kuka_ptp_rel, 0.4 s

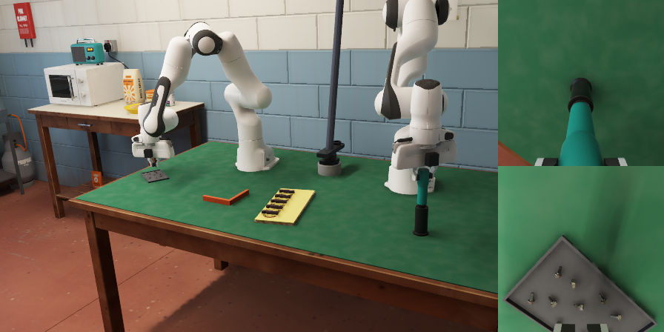R joints -14 22 -32 144 36 21 -92, 326 -717 54, 0 1 -100, -21 98 1, 9. L joints -17 -11 -5 155 -1 36 26, 430 510 192, 0 -1 -100, -73 68 -1, 34. Camera 1935 899 729, -79 -54 -30, -54 84 -7

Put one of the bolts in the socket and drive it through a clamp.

R: PTP_REL {A1 -4.33, A2 3.81, A3 4.62, A4 -1.91, A5 4.58, A6 -1.92, A7 -4.09}
R: GRIP(9.3)
L: GRIP(1.1)
